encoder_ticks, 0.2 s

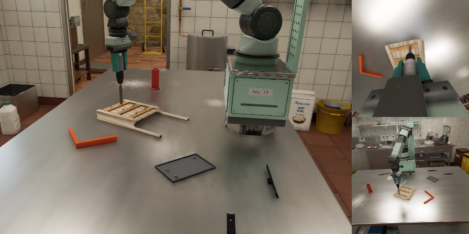R joints -17 47 -30 94 30 47 -1, 521 -65 185, -1 0 -100, -43 -90 1, 34. Camera 167 1158 469, 9 -93 -36, -99 -11 3
1857,2582,1702,3123,2392,2587,2034,34

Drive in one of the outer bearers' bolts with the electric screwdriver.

1859,2587,1707,3128,2398,2573,2029,0
